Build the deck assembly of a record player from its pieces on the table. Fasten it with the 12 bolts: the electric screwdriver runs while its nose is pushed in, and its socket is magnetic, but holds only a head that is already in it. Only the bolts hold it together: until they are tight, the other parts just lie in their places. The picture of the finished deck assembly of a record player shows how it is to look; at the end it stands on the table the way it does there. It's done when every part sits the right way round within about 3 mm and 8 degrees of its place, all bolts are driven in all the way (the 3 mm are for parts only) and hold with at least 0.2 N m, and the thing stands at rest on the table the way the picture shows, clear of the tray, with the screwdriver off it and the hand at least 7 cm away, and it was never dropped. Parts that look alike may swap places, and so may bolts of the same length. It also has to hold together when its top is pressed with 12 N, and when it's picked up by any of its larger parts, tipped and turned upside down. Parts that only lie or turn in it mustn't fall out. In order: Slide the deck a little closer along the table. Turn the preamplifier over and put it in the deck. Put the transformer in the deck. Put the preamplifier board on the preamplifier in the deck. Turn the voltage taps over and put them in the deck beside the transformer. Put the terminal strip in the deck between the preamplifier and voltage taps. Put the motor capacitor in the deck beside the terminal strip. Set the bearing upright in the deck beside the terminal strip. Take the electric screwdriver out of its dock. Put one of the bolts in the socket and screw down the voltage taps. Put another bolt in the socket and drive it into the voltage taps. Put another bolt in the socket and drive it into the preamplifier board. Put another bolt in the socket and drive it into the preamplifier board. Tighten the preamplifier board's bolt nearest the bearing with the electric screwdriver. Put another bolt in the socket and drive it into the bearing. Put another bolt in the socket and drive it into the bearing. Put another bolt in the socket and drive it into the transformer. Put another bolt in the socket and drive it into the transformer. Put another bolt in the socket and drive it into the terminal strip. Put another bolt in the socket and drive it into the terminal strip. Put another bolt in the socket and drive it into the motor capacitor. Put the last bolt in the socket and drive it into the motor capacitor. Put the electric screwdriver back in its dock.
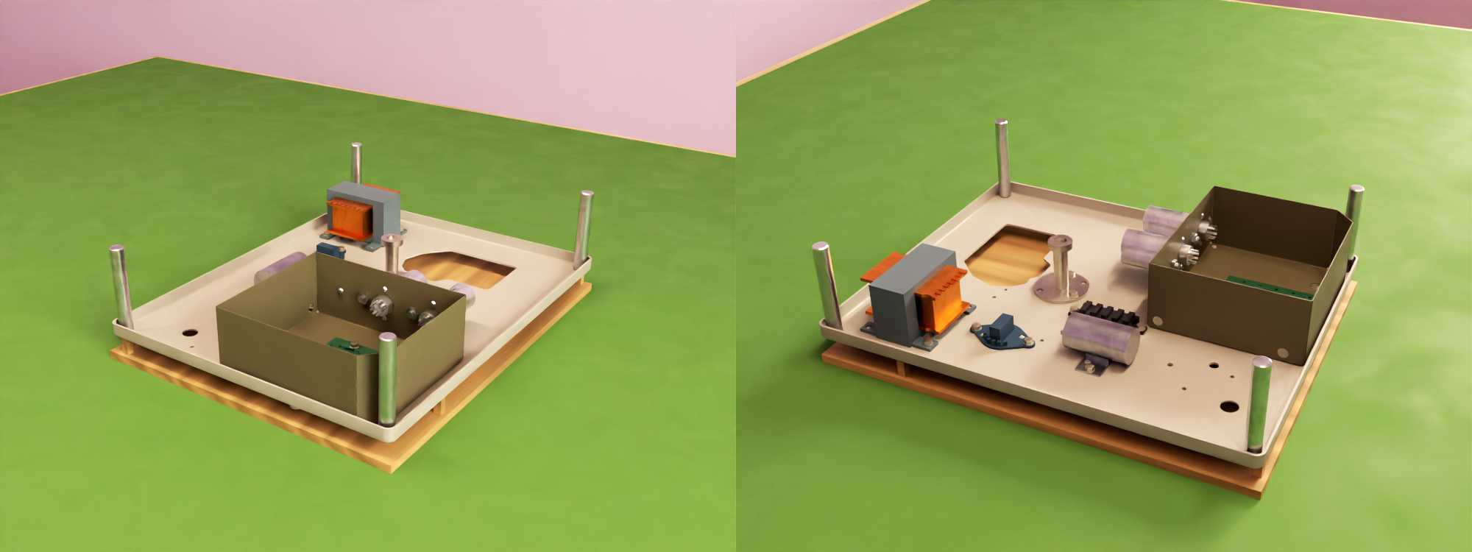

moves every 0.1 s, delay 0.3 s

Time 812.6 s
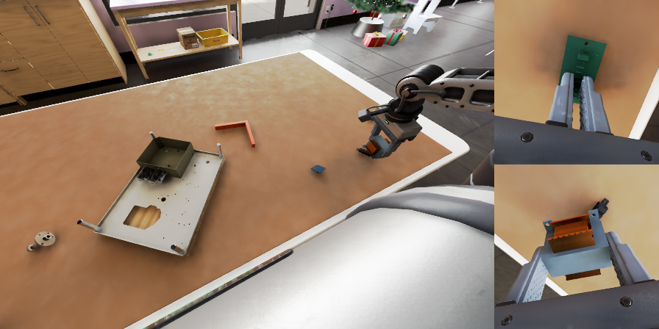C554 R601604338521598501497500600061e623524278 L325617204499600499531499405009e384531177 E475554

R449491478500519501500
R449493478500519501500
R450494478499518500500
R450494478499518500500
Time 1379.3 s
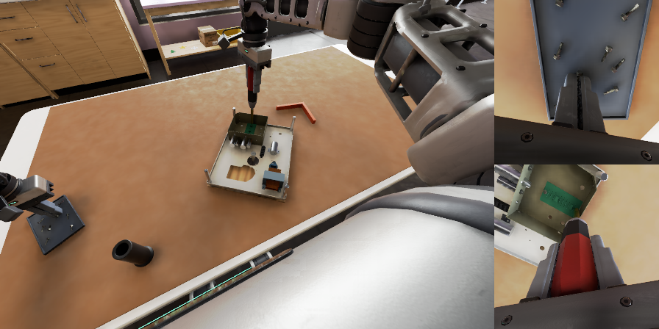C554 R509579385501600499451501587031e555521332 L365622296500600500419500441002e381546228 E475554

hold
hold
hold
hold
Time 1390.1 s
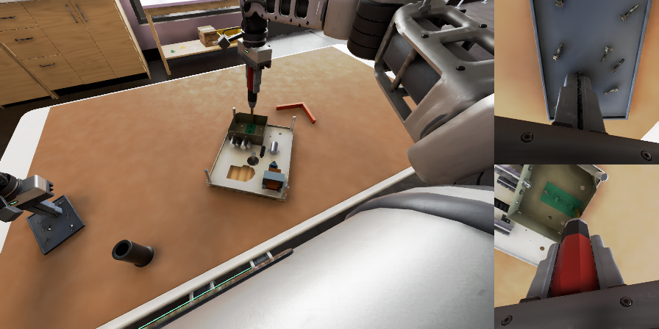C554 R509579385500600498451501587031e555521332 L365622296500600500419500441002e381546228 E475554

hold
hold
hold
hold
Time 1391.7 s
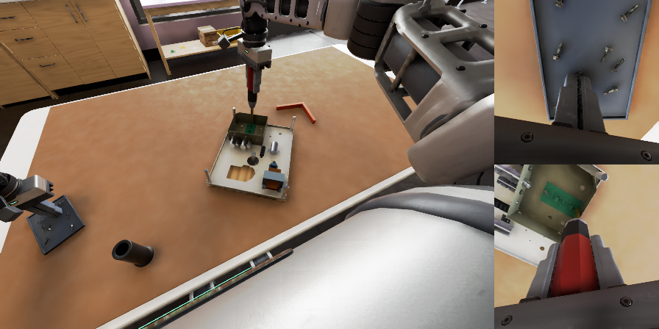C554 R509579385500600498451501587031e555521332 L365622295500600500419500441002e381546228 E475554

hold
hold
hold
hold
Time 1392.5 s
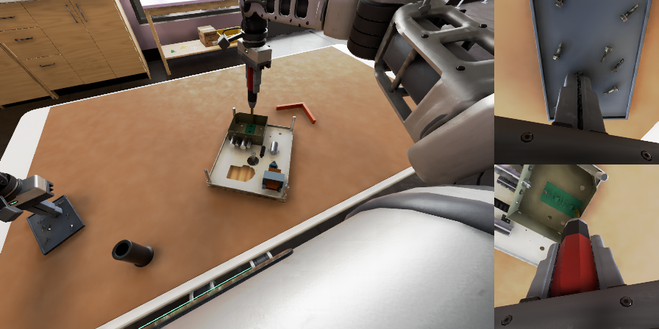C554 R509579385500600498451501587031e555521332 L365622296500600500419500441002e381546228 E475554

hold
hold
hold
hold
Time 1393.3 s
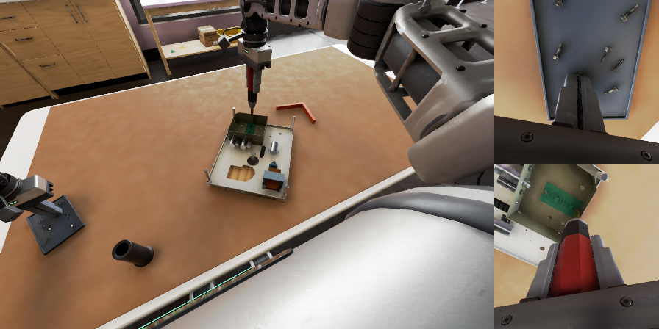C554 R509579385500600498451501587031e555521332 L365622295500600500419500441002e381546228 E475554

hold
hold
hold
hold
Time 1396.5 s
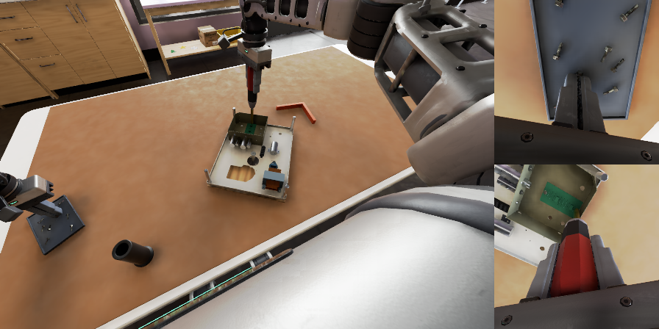C554 R509579385500600498451502587031e555521332 L365622295500600500419500441002e381546228 E475554

hold
hold
hold
hold
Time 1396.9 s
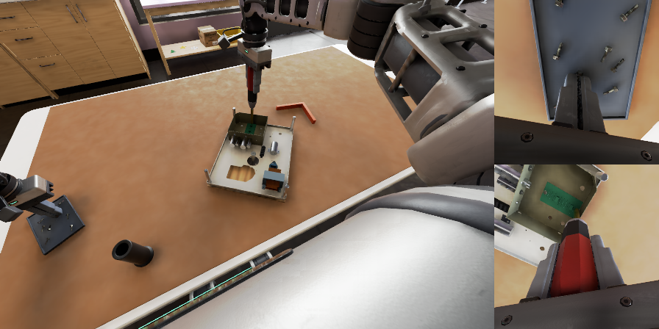C554 R509579385500600498451501587031e555521332 L365622295500600500419500441002e381546228 E475554

hold
hold
hold
hold
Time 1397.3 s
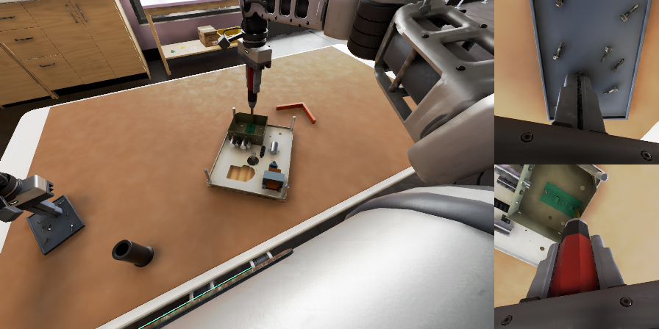C554 R509579385500600498451501587031e555521332 L365622295500600500419500441002e381546228 E475554

hold
hold
hold
hold
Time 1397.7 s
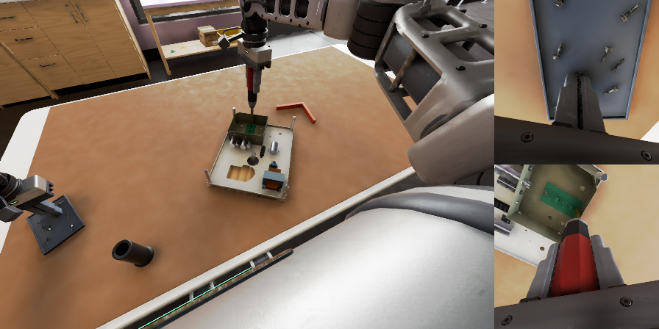C554 R509579385500600498451501587031e555521332 L365622295500600500419500441002e381546228 E475554

hold
hold
hold
hold
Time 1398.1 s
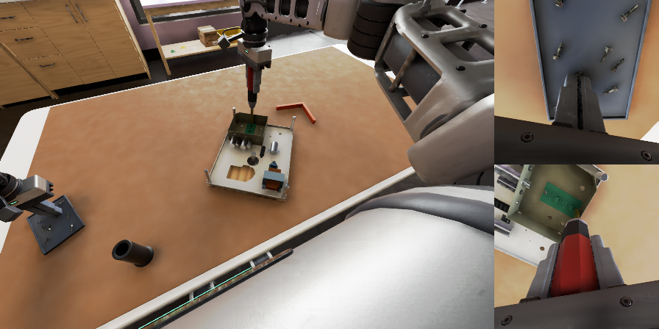C554 R509579385500600498451501587031e555521331 L365622295500600500419500441002e381546228 E475554

hold
hold
hold
hold
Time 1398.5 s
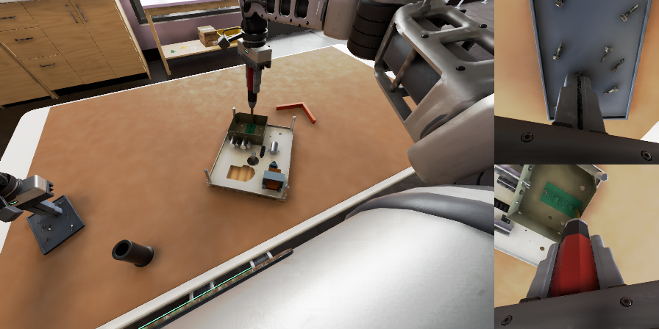C554 R509579385500600498451501587031e555521331 L365622295500600500419500441002e381546228 E475554

hold
hold
hold
hold
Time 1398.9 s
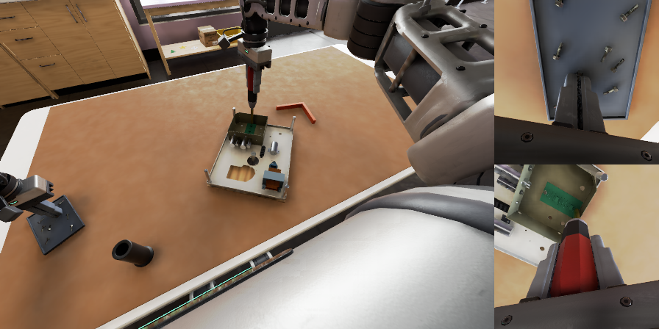C554 R509579385500600498451501587031e555521332 L365622295500600500419500441002e381546228 E475554

hold
hold
hold
hold
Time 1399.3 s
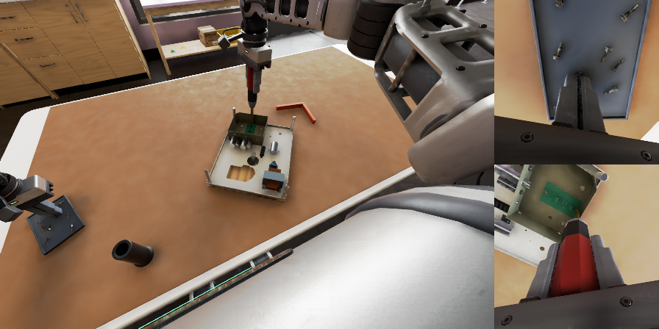C554 R509579385500600498451501587031e555521332 L365622295500600500419500441002e381546228 E475554

hold
hold
hold
hold
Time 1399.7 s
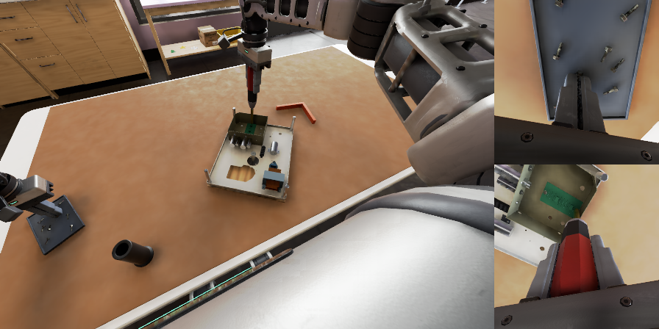C554 R509579385500600498451501587031e555521332 L365622295500600500419500441002e381546228 E475554

hold
hold
hold
hold
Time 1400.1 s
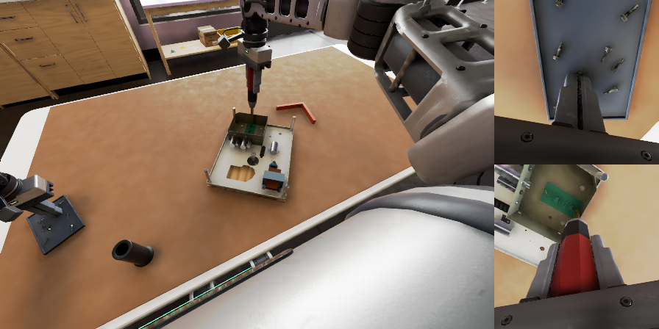C554 R509579385500600498451502587031e555521331 L365622295500600500419500441002e381546228 E475554

hold
hold
hold
hold
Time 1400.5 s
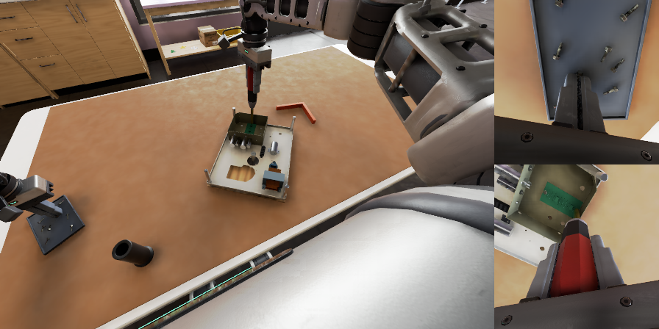C554 R509579385500600498451501587031e555521332 L365622295500600500419500441002e381546228 E475554

hold
R501508500
R501503500
R502499500
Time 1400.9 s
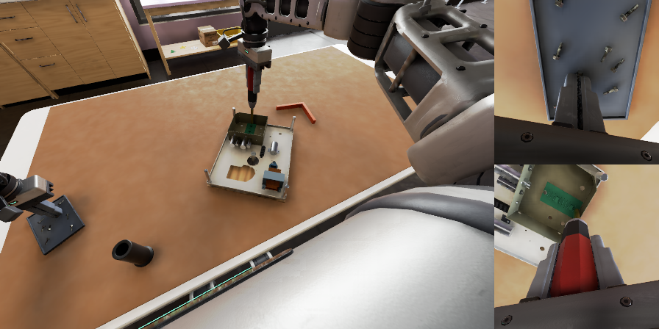C554 R509579385500600498451501587031e555521332 L365622295500600500419500441002e381546228 E475554

R501497500
R501497500
R500496501
hold
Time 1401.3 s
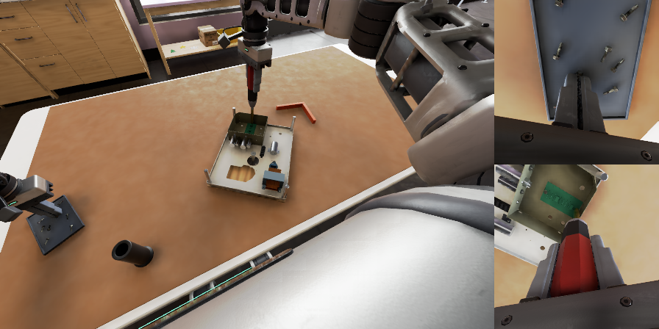C554 R509578385500600498451502587031e556520331 L365621295500600500419499441002e381546228 E475554

hold
R500499500
hold
hold
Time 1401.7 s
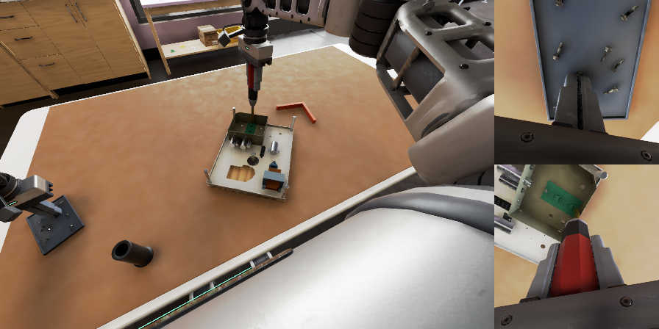C554 R509578385500600498451502587031e556520331 L365621295500600500419499441002e381546228 E475554

hold
hold
hold
hold
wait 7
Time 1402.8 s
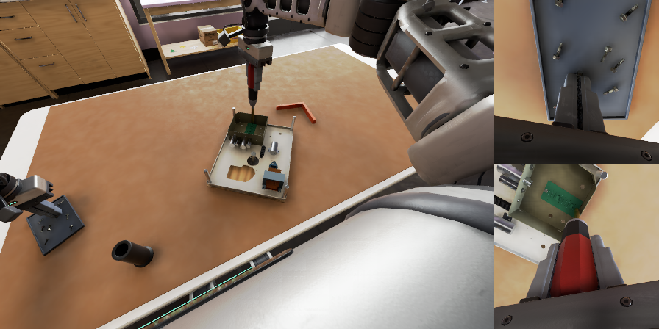C554 R509578385500600498451502587031e556520331 L365622295500600500419499441002e381546228 E475554

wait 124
R500500500
hold
R500501500
hold
hold
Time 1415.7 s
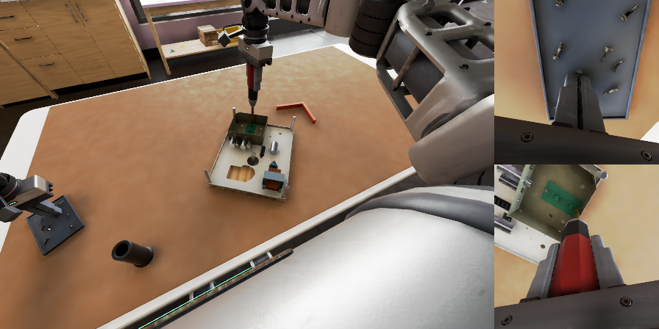C554 R509578385500600498451502587031e556520331 L365622295500600500419499441002e381546228 E475554

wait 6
R499499500500500499500
hold
hold
hold
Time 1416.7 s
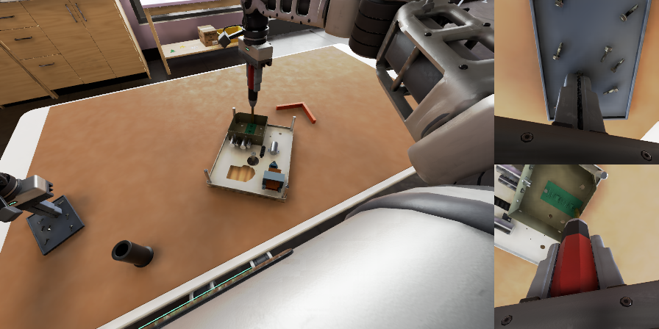C554 R509578385500600498451502587031e556520331 L365622295499600500419499441002e381546228 E475554

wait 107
R499498500
hold
hold
hold
hold
hold
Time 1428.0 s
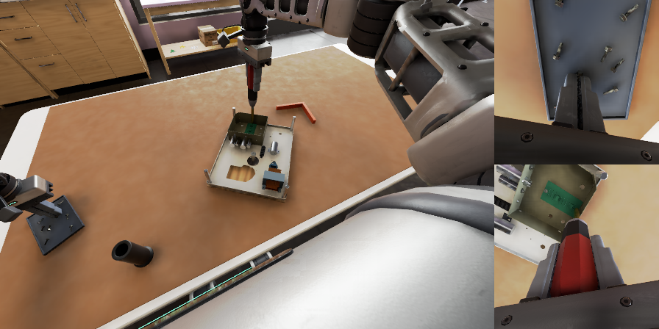C554 R509578385501600498451502587031e555520331 L365622295499600500419499441002e381546228 E475554

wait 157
R499499500
R498499500
hold
hold
hold
hold
hold
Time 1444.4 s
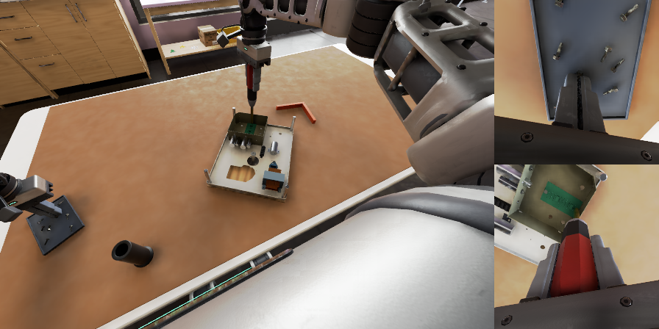C554 R509578385501600498451502587031e555520331 L365622295500600500419499441002e381546228 E475554

hold
hold
hold
hold
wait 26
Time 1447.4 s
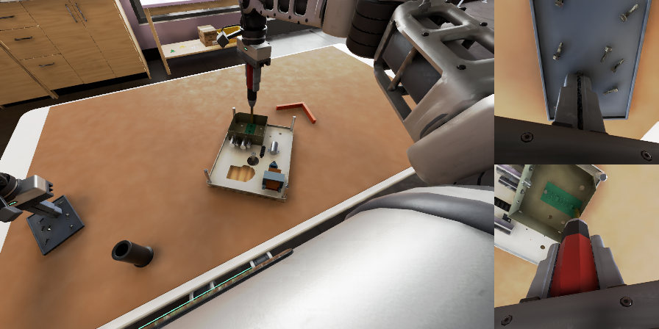C554 R509578385501600498451502587031e555520331 L365622295499600500419499441002e381546228 E475554

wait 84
R500499501
hold
R499500500
R499501500
R499501500
R500501500
R499503500
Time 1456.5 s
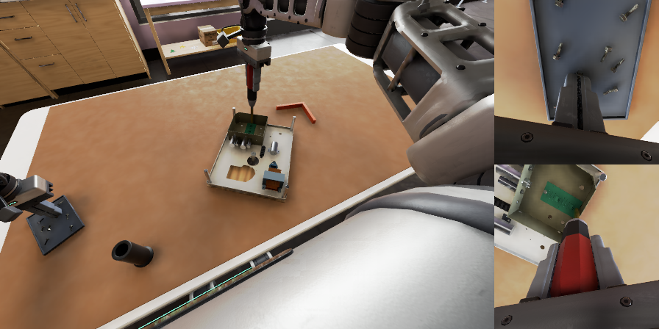C554 R509578385501600498451502587031e554520331 L365622295499600500419499441002e381546228 E475554

R499505500
R499507500
R500507500500500501500
hold
R500505501
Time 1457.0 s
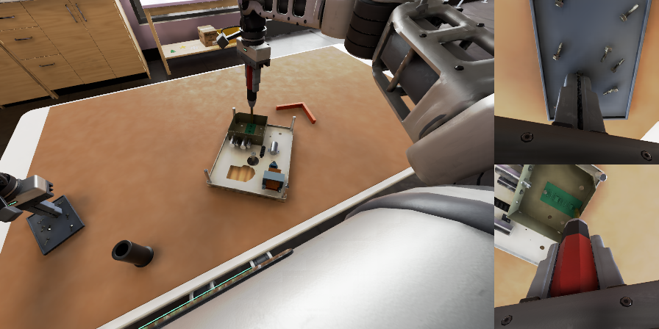C554 R508579385501600498451502587031e554521331 L365622295500600500419499441002e381546228 E475554

hold
hold
hold
R500506501
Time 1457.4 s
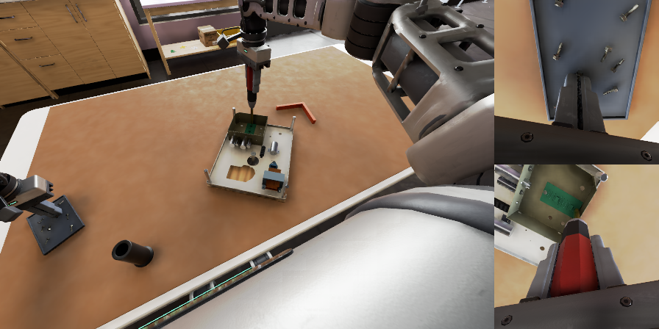C554 R509579385501600498451502587031e554521331 L365622295500600500419499441002e381546228 E475554

hold
R500506501
hold
hold
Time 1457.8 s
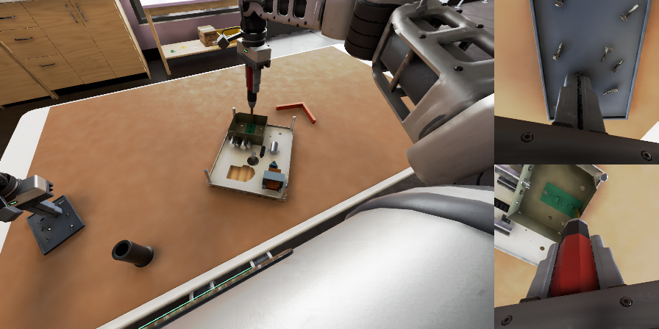C554 R509579385501600498451502587031e554521331 L365622295500600500419500441002e381546228 E475554

hold
hold
R500506500
hold
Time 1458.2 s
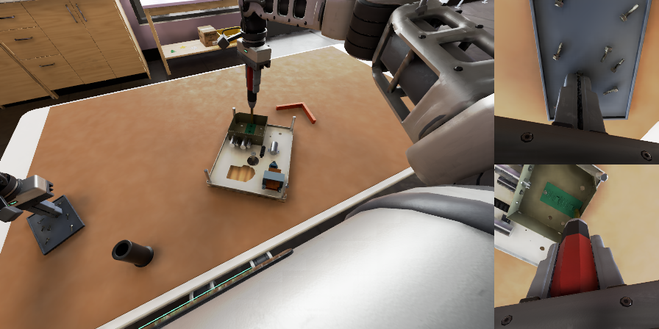C554 R509579385501600498451502587031e554521331 L365622295500600500419500441002e381546228 E475554

hold
hold
R499505501
hold
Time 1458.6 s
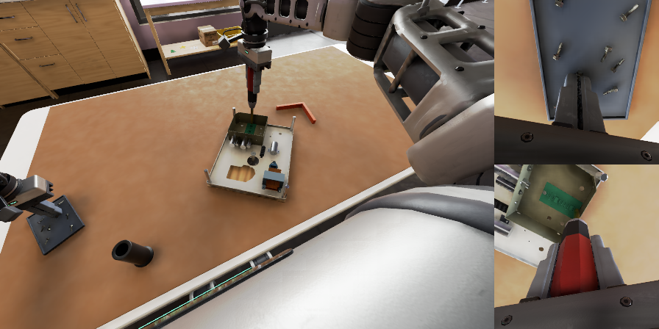C554 R509580385500600499450501587031e555521331 L365622295499600500419499441002e381546228 E475554

hold
R499506501
R498506500
hold
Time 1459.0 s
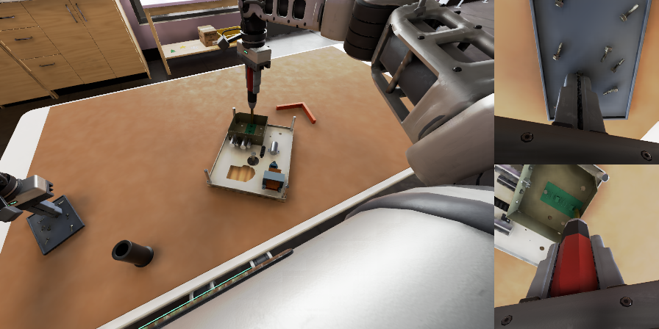C554 R509580385500600497450502586032e555521331 L365622295499600500419499441002e381546228 E475554

hold
hold
hold
hold
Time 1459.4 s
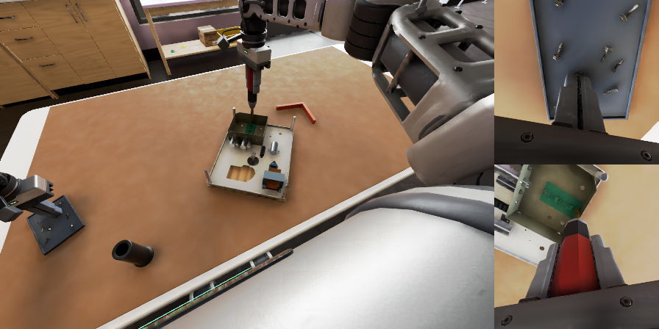C554 R509580385501600498451502587032e554521331 L365622295500600500419499441002e381546228 E475554

hold
R499505501
hold
hold
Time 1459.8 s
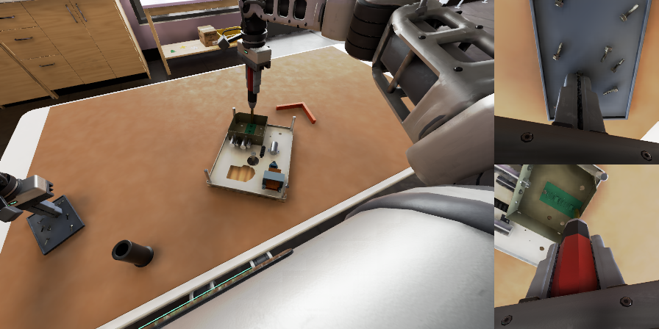C554 R509580385501600498451502587032e555521331 L365622295500600500419499441002e381546228 E475554

hold
hold
hold
hold
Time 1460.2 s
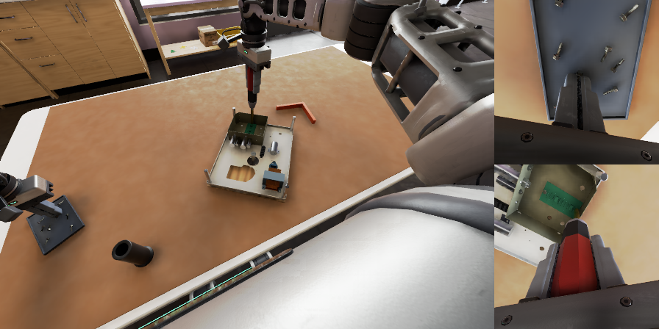C554 R509580385501600498451502587032e554521331 L365622295499600500419499441002e381546228 E475554

hold
hold
hold
hold
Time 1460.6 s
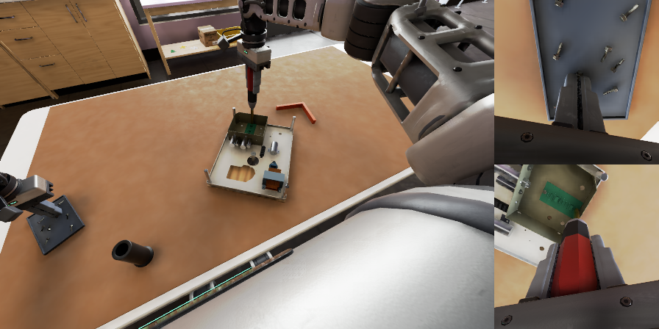C554 R509580385501600498451502587032e554521331 L365622295499600500419499441002e381546228 E475554

hold
hold
hold
hold
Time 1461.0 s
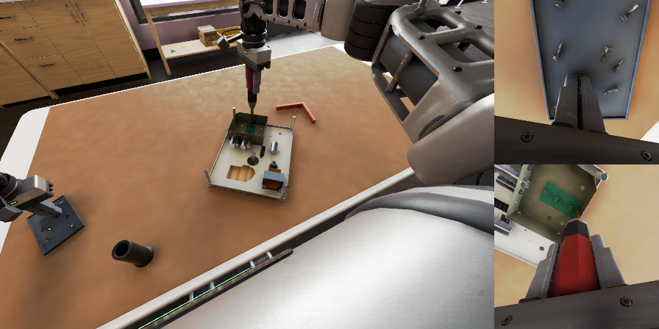C554 R509580385501600498451502587032e554521331 L365622295499600500419499441002e381546228 E475554

hold
hold
hold
hold
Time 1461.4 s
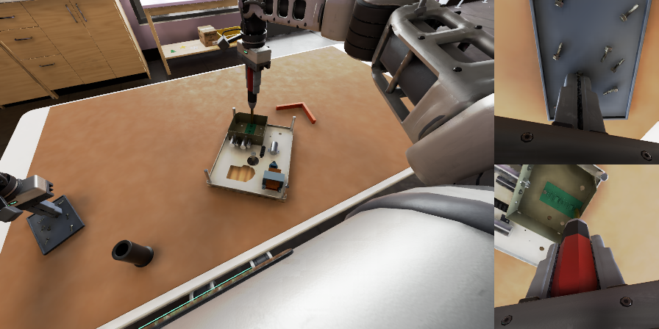C554 R509580385501600498451502587032e554521331 L365622295499600500419499441002e381546228 E475554

hold
hold
hold
hold
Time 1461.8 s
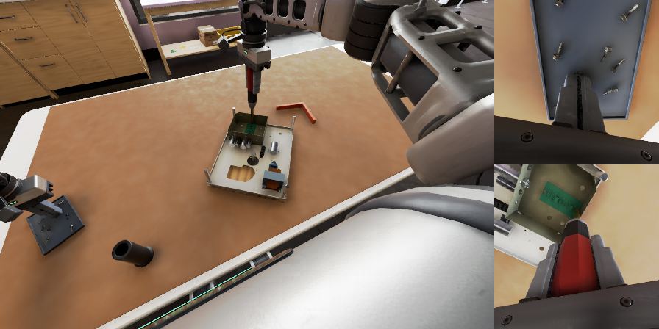C554 R509580385501600498451502587032e554521331 L365622295499600500419499441002e381546228 E475554

hold
hold
hold
hold
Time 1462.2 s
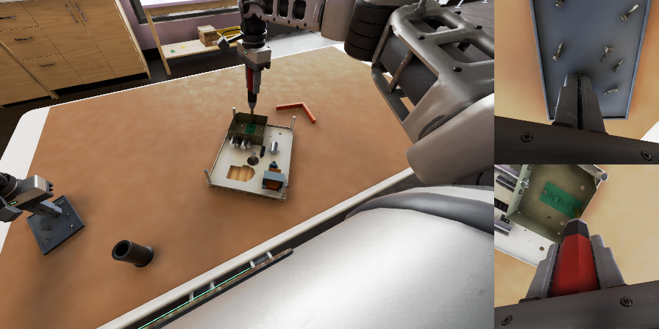C554 R509580385501600498451502587032e554521331 L365622295499600500419499441002e381546228 E475554

hold
hold
hold
hold
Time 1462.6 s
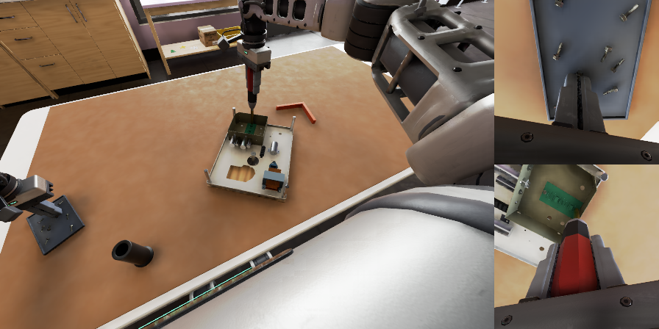C554 R509580385501600498451502587032e554521331 L365622295499600500419499441002e381546228 E475554

hold
hold
hold
hold
